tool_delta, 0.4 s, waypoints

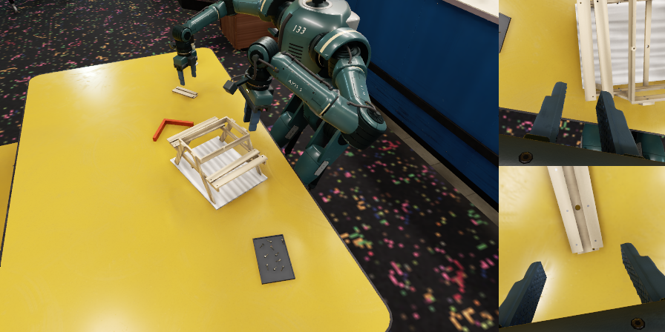R -281 791 1375, 0 100 0, 50 0 86, 75. L 2 572 753, -15 99 -1, -36 -4 93, 31. Base. Camera 885, 0 70 71, 100 0 0

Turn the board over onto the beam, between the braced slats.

R569503562500500500487 L500500500 B500500500
